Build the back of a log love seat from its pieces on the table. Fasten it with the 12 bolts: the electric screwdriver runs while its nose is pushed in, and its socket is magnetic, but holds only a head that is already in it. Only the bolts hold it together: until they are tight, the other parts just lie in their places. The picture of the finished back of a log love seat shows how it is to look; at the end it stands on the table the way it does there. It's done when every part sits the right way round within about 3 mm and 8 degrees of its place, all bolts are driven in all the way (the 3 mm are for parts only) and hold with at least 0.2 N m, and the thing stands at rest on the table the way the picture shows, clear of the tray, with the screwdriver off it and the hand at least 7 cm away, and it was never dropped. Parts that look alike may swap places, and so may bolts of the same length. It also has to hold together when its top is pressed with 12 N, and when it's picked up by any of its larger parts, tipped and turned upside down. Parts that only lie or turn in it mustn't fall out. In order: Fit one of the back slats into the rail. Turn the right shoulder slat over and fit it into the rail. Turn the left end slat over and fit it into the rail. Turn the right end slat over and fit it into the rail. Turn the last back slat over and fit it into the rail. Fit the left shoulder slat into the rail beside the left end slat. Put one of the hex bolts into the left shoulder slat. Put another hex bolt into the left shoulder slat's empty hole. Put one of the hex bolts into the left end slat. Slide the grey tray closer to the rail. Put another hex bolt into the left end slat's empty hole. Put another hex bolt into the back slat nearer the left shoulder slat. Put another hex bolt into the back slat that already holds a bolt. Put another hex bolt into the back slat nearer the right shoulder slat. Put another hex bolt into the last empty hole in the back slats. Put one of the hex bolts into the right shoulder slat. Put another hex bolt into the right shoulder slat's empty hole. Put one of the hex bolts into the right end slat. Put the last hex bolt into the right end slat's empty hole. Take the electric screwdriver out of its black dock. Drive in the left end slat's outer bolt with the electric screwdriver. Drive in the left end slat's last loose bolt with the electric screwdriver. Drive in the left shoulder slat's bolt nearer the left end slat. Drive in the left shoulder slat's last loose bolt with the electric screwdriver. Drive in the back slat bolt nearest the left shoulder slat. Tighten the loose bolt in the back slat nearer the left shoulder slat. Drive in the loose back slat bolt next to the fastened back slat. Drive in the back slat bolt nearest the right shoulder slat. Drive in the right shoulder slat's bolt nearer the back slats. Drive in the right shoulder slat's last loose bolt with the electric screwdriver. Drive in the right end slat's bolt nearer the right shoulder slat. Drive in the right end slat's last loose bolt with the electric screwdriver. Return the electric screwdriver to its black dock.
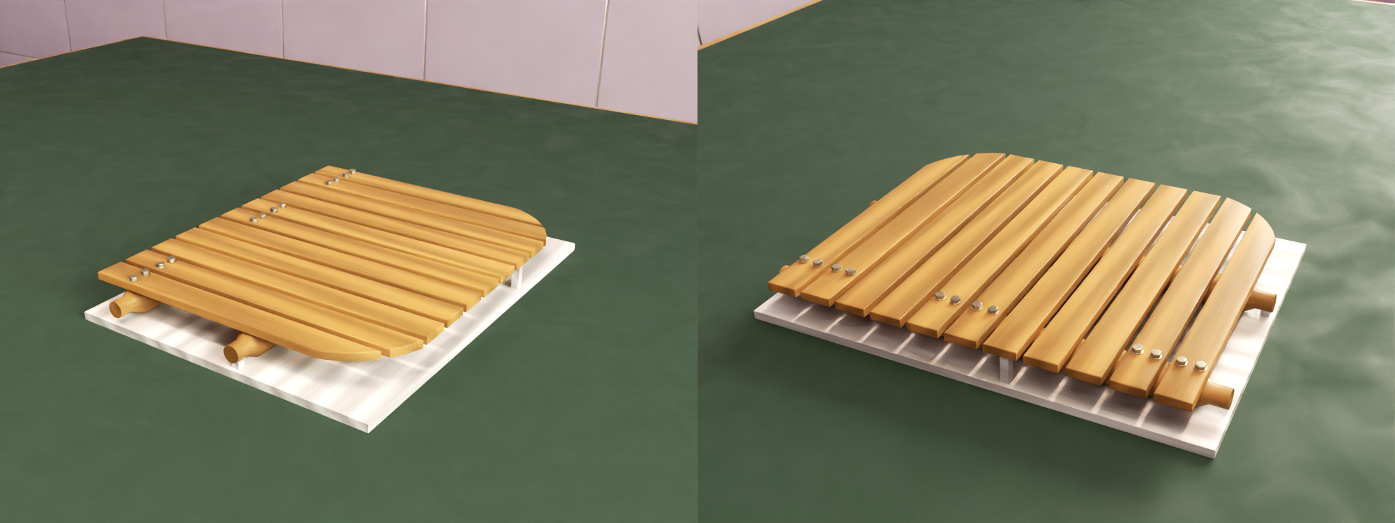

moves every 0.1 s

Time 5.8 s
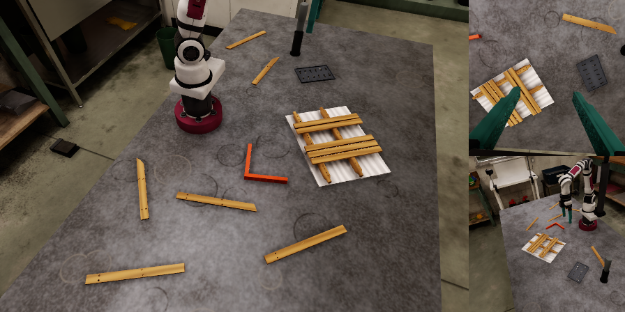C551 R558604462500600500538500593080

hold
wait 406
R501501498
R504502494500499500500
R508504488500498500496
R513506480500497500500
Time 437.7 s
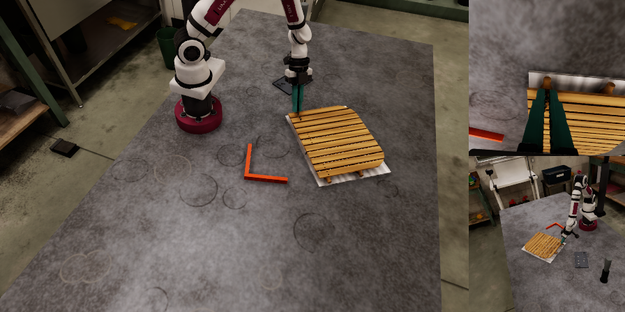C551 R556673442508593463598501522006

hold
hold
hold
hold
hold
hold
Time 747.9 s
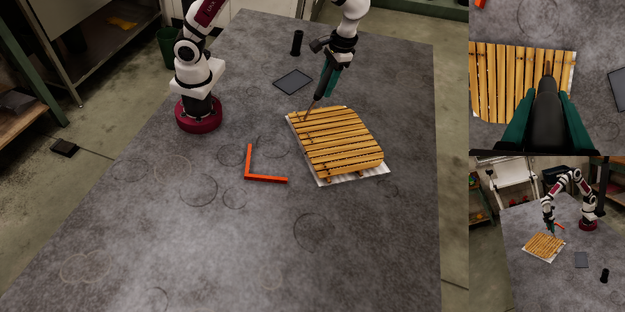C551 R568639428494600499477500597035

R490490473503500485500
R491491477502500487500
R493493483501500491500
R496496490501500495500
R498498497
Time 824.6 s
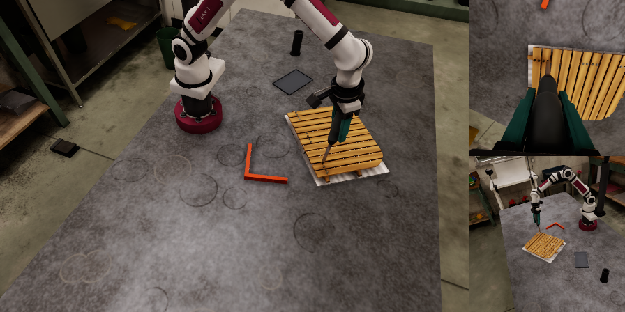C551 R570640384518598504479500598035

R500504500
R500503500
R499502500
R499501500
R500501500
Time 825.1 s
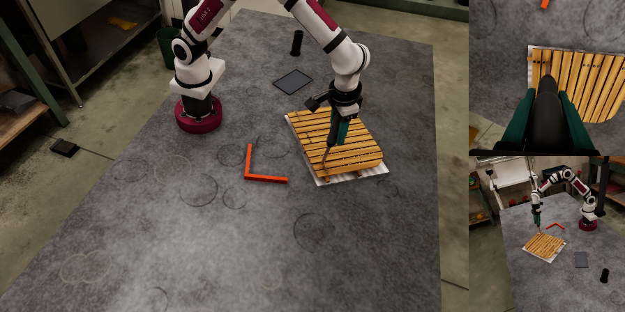C551 R570642384518598504479500598035

hold
R499501501
R499502501
hold
R500503501
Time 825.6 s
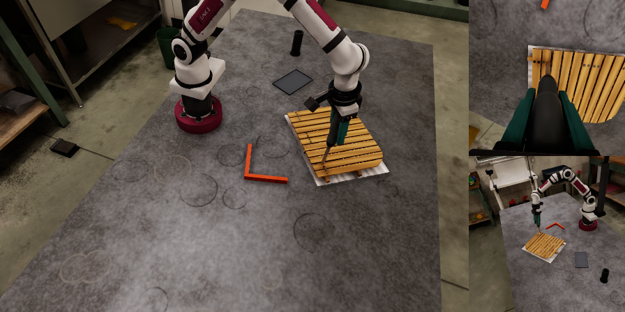C551 R570642384518598504479500598035

hold
R500504500
hold
R500504500
hold
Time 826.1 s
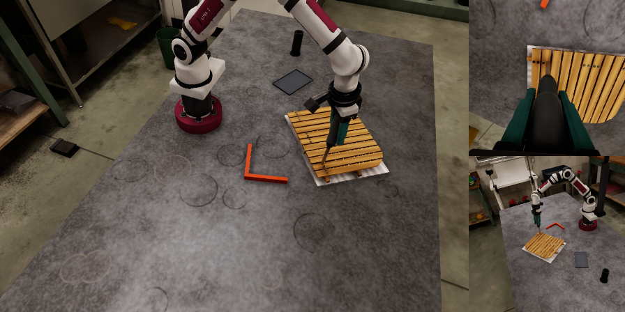C551 R570643384518598504479500598035

R499503500
hold
R500503500
hold
R500504500
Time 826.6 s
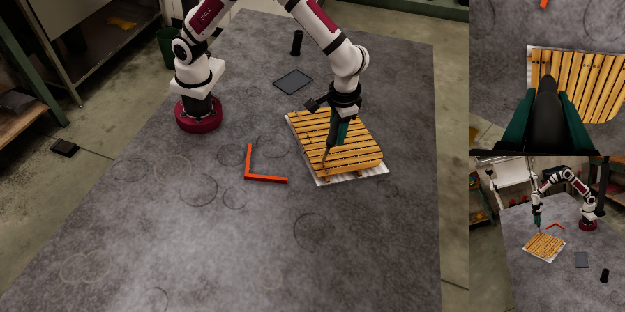C551 R570643384518598504479500598035

hold
hold
hold
hold
hold
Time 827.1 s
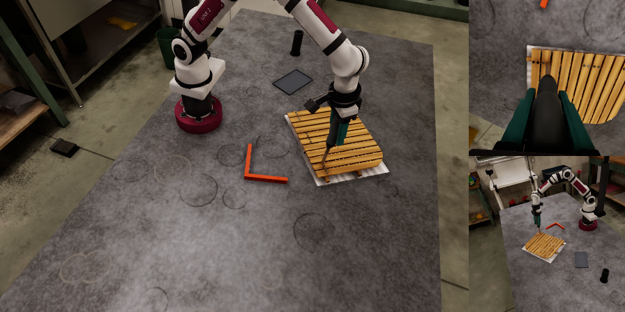C551 R570643384518598504479500598035

hold
hold
R500503499
hold
R500504500
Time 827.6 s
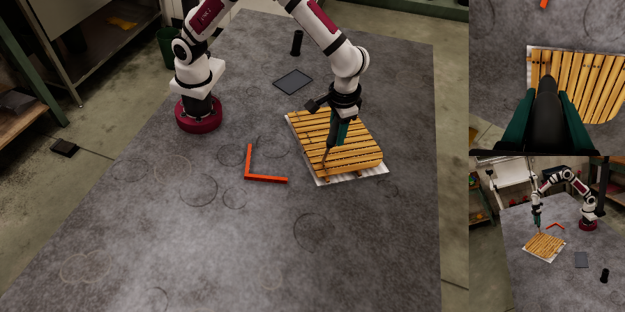C551 R570644384518598504479499598035

hold
hold
hold
hold
R500504499
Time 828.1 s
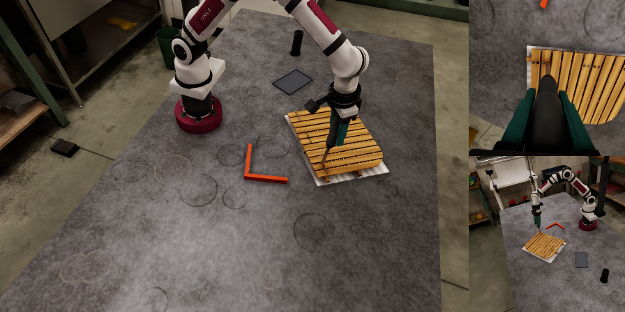C551 R570644384518598504479500598035

hold
R500503500
hold
hold
R499504500
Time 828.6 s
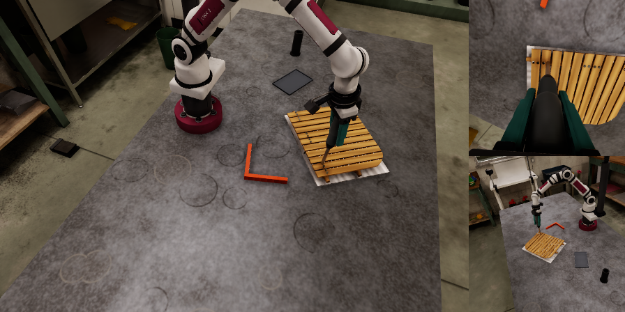C551 R570644384518598504479500598035

hold
hold
R500504500
hold
R500504500
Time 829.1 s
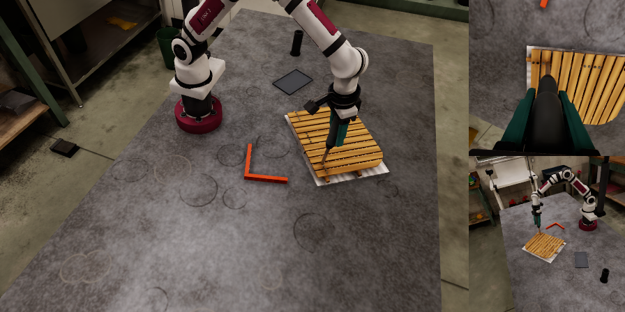C551 R570644384518598504479500598035

hold
hold
R499504500
hold
R500504499
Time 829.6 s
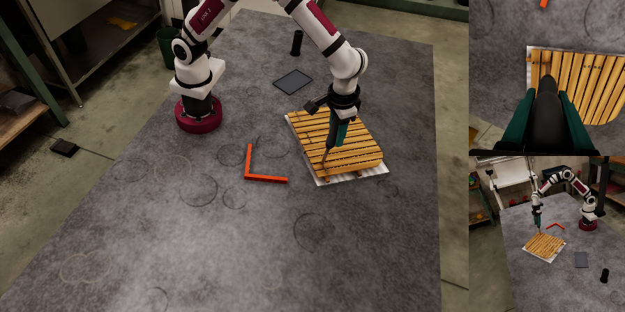C551 R570645384518598504479500598035

hold
hold
R499504500
hold
hold
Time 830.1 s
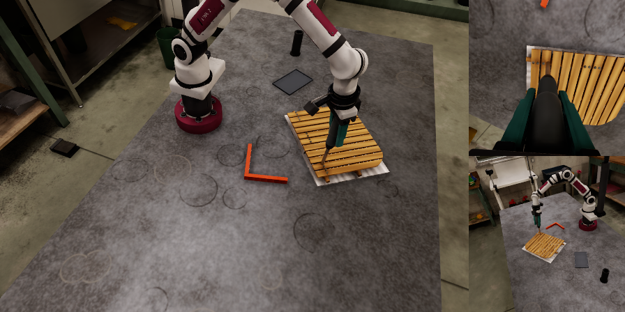C551 R570645384518598504478500598035

hold
hold
hold
hold
hold
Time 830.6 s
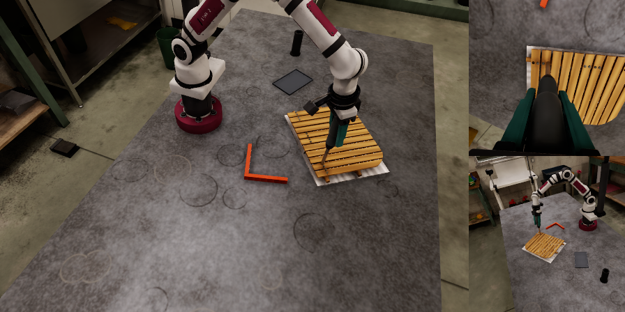C551 R570645384518598504479500598035

R500503500499500501500
R502501501
R503500502498500502500
R505500502498500503500
R506500503498499504500
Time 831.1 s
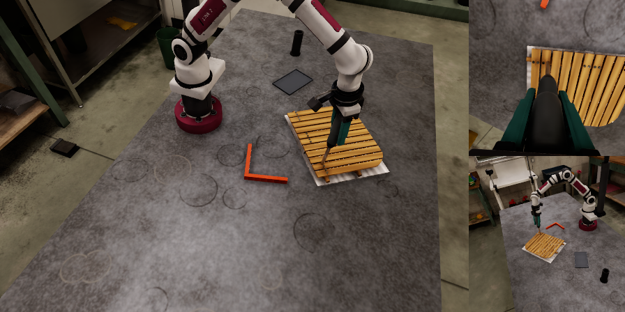C551 R571644385514599502479501598035

R506501503498500504500
R507501503497500505500
R507502503497500505500
R507502503497500504500
R507502503498500503500
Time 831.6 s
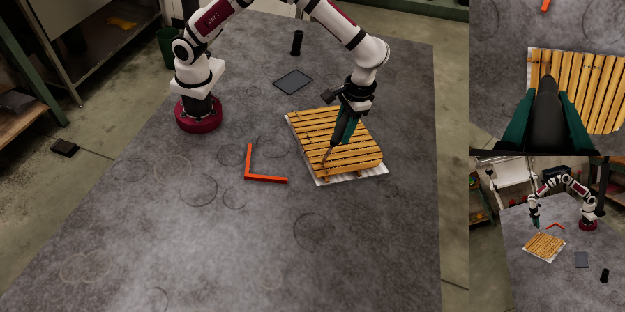C551 R574644386503600497478504598035

R507502503498500504500
R508502504497500504500
R508502504497500503500
R507502503498500503500
R507502503498500503500
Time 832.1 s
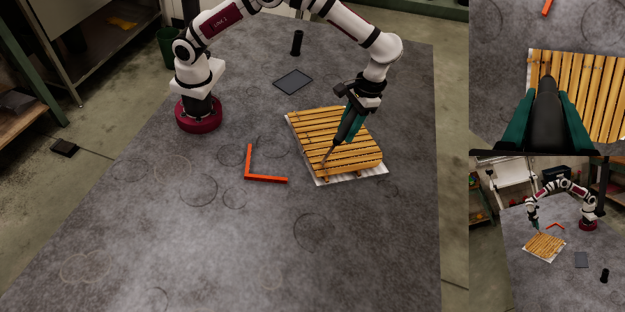C551 R577645388491599490478507597035

R507502504498500503500
R507502503498499503500
R506502502499500503500
R506502502498500502500
R505502502498500502500
